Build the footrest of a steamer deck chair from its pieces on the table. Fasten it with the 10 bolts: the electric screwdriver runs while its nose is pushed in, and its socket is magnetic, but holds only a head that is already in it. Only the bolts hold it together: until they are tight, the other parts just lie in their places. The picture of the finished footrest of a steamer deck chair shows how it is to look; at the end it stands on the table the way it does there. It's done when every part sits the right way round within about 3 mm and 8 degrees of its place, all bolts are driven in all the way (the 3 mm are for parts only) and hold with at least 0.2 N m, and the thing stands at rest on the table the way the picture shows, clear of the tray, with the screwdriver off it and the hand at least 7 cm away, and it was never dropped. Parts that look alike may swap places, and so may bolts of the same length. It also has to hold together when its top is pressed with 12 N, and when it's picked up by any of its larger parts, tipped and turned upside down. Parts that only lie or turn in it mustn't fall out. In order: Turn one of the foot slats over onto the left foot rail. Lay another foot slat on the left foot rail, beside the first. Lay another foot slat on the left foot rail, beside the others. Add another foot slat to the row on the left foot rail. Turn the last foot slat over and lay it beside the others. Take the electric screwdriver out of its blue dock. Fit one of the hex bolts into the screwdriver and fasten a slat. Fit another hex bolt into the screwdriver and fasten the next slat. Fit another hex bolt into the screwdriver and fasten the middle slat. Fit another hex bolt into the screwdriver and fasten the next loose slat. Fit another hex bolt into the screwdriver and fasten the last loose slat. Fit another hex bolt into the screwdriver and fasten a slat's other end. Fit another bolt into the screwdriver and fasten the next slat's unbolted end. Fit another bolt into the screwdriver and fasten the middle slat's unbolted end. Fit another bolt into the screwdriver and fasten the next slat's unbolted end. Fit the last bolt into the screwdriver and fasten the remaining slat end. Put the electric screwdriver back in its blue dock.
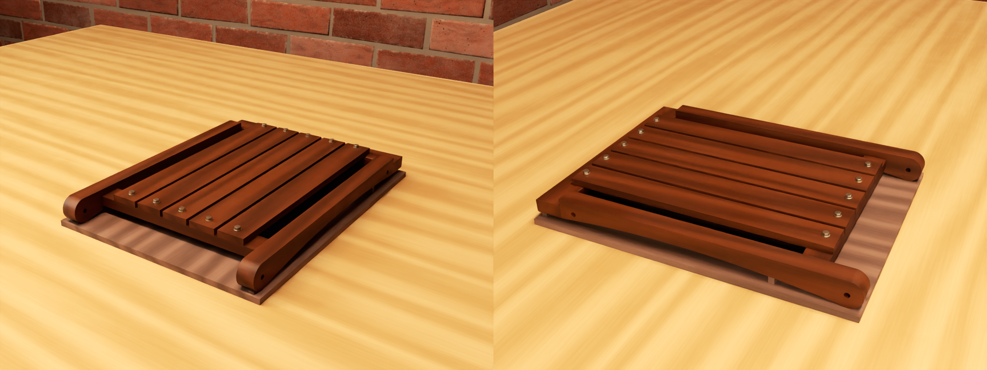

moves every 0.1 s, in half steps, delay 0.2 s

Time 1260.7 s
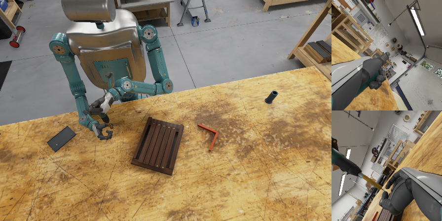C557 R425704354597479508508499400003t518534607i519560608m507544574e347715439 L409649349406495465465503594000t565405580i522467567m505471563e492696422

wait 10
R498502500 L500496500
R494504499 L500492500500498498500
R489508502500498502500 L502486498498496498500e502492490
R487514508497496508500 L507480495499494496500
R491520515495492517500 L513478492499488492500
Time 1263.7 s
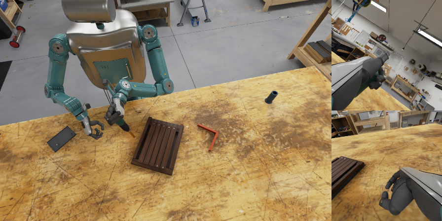C557 R399723359564577509476531408003t518534607i519560608m507544574e319701422 L437646326441505420423527558000t565405580i522467567m505471563e493692417

R408514503513550534500 L554536458501490508500
R407514509511552532500 L553540460500494510500
R408516517509552532500e493496503 L553542460502496512500
R419514521508548528500 L547538463504498511500
R434512522505540521500e491496503 L537530470504500511500
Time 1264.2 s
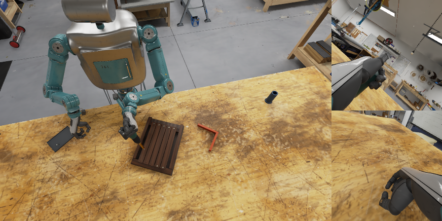C557 R373727360539592495429526434003t518534607i519560608m507544574e318700422 L452656314447500415417521552000t565405580i522467567m505471563e494694420

R448512522503536517500e465462476 L533528475502500511500
R445516523503536517500e438416443 L535534473502500511500
R435520524505540519500e438396433 L539542470504502513500
R440526522505536517500e461420453 L535546471506502513500
R459528516504524511500 L528540478505502509500
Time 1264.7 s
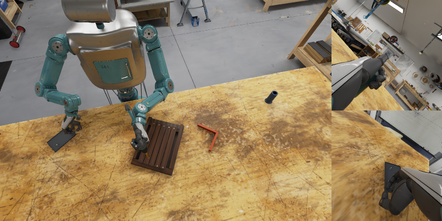C557 R356731365517598487407512466003t518534607i519560608m507544574e307686414 L462665306447496415415511552000t565405580i522467567m505471563e494695421

R478526509503512505500e498494498 L514528488503502505500
R491520505 L505520495
R498510502 L500510498
R502504502500500500500
hold
